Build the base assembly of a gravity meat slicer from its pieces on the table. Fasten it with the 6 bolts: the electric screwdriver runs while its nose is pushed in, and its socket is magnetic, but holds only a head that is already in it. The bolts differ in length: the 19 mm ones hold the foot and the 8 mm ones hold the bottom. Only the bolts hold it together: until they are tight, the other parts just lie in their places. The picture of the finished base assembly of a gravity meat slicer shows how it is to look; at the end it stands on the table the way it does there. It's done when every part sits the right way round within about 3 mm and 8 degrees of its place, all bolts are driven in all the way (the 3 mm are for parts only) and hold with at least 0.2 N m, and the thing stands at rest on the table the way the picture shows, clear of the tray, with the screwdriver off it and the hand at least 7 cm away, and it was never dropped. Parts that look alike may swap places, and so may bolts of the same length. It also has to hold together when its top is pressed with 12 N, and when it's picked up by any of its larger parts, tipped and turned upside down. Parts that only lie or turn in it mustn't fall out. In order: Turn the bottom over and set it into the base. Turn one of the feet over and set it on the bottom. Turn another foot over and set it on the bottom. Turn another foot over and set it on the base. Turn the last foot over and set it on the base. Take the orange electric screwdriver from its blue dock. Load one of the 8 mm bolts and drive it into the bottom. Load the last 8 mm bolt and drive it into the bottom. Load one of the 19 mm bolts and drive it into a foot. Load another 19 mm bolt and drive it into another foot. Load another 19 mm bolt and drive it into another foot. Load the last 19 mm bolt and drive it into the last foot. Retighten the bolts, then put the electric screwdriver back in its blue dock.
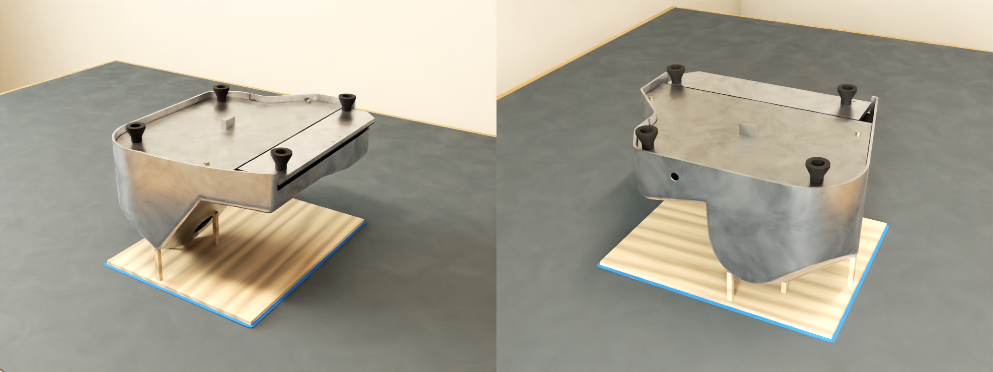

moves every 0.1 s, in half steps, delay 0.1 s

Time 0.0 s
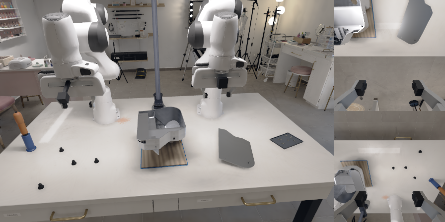C528 R420580409500600500400500492080e398512527 L546582431499600500600501507080e569510548

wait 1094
L502502500
L508512501
L516528500500498502493
L530548500500494502500
L542564501500492504486
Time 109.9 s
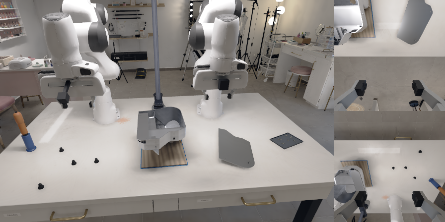C528 R420580409500600500400500492080e398512527 L549586431499600500600501508077e570510547

L551574504500492504500
L555582505500492504494
L553586508500492504500
L555588507502490504494
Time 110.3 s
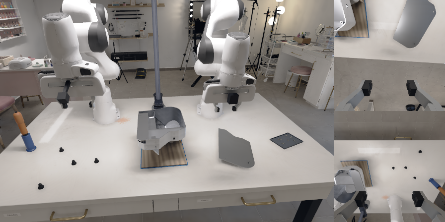C528 R420580409500600500400500492080e398512527 L560603432496600501599504514060e571511543

L557586505500490504500
L557586507500492504493
L557584507500492504500
L557584507500490504494
